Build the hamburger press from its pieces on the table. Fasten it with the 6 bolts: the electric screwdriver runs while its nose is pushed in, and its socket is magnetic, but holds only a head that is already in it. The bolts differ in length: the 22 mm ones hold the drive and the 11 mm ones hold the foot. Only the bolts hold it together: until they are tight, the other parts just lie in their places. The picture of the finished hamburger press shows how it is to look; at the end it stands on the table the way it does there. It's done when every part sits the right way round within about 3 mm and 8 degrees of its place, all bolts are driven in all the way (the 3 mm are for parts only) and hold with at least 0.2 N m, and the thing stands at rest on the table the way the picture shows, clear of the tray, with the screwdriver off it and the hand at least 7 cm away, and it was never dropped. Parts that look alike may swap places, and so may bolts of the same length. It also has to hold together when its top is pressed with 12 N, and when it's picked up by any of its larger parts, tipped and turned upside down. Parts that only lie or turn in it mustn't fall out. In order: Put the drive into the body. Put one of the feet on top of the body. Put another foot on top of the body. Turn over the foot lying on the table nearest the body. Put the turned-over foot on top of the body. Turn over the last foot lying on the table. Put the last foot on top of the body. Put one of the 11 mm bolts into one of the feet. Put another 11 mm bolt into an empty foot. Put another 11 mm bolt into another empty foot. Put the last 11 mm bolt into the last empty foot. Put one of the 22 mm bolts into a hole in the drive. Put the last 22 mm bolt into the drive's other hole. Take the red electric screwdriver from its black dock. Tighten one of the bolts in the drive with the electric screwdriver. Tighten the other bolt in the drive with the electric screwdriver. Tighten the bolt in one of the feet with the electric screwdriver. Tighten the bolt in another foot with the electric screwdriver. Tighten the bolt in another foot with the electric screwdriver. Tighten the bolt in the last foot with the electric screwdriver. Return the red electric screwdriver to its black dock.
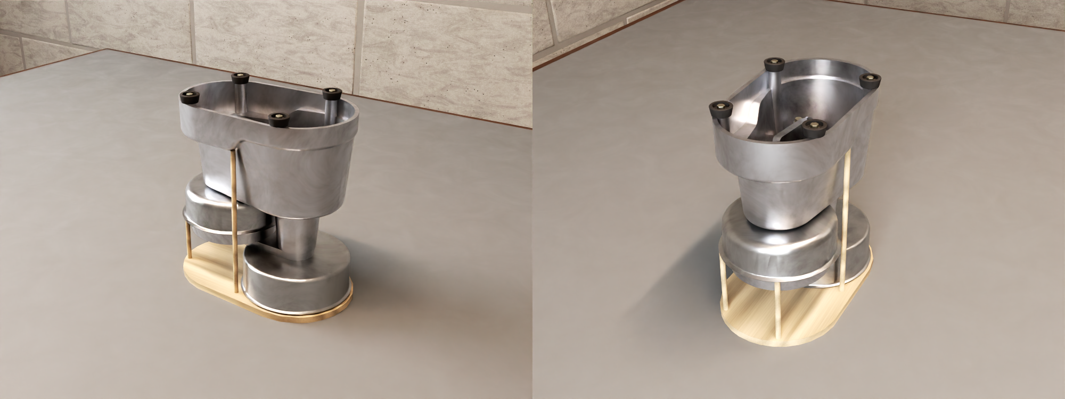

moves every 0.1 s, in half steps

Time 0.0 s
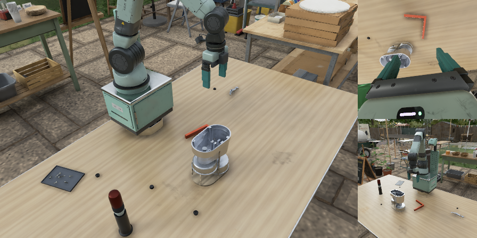C538 R526635477500600500566500575094e462532501

hold
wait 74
R500494500
R501486502500498500460
R503482507497490499460
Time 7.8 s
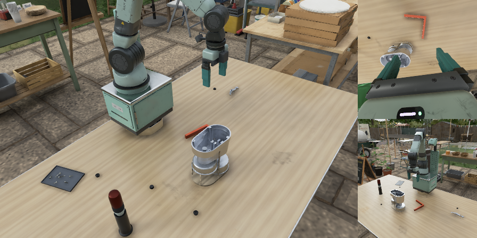C538 R526633477500600500565500576094e461531501

R506484515493480499460
R509488525488468499460
R510492533487456499463
R512496536485450500500
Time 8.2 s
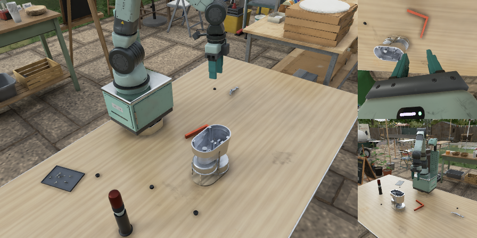C538 R528631483502600492543506590040e459531504

R514500537484448498500
R514502537485446500500
R512504538483446501500
R513506540484448503500
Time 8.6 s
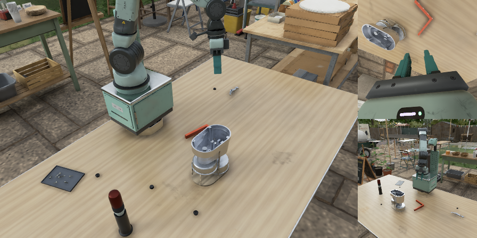C538 R531631491507598482506518598036e458530507

R517506543486448502500
R518510547486448502500
R517510549484448503500
R517512549484448503500
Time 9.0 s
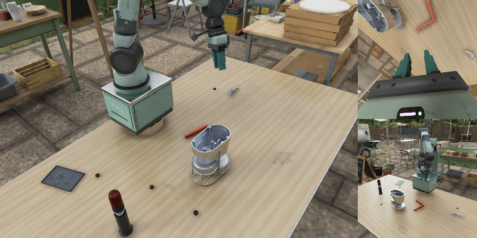C538 R534633501513596474469528591036e459530509

R519512553484448503500
R519514553485448505500
R521516557485446505500
R521518557484448503500
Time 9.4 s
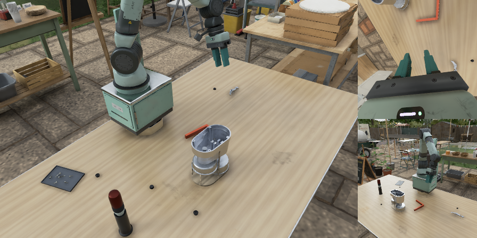C538 R539636512521593470437536568036e463532511

R521522557483448501500
R521522558483448501500
R521524558482450504500
R523524562479448503500
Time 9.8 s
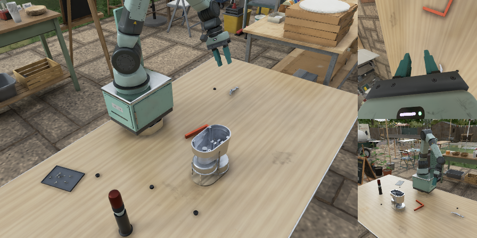C538 R543641524531589468416542534036e470534515

R522526560481450502500
R520528561480450500500
R520530561478448499500
R521532563478448499500
